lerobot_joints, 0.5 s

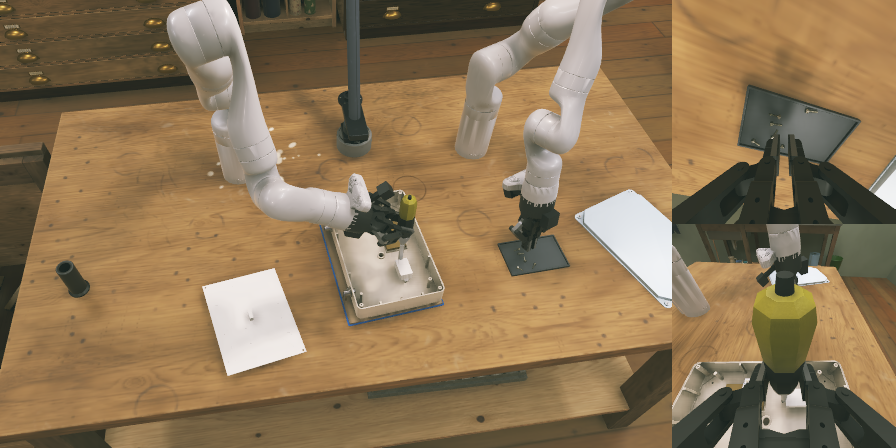R joints 5 40 -12 114 -79 51 -32, 431 29 173, -7 85 -52, 100 8 1, 32. L joints -23 34 -31 129 65 24 97, 436 353 55, 18 7 -98, -36 93 0, 9. Camera 1148 -214 1131, -61 8 -79, 14 99 0
{"right_j1.pos": 4.8, "right_j2.pos": 39.7, "right_j3.pos": -12.4, "right_j4.pos": 114.4, "right_j5.pos": -78.9, "right_j6.pos": 51.2, "right_j7.pos": -32.1, "right_grip.pos": 38, "left_j1.pos": -23.4, "left_j2.pos": 34.0, "left_j3.pos": -31.1, "left_j4.pos": 128.5, "left_j5.pos": 64.5, "left_j6.pos": 23.6, "left_j7.pos": 96.8, "left_grip.pos": 11}

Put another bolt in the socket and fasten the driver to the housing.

{"right_j1.pos": 4.7, "right_j2.pos": 39.6, "right_j3.pos": -12.4, "right_j4.pos": 114.4, "right_j5.pos": -78.8, "right_j6.pos": 51.3, "right_j7.pos": -32.2, "right_grip.pos": 28, "left_j1.pos": -25.5, "left_j2.pos": 33.6, "left_j3.pos": -32.8, "left_j4.pos": 123.7, "left_j5.pos": 50.5, "left_j6.pos": 30.7, "left_j7.pos": 91.5, "left_grip.pos": 11}
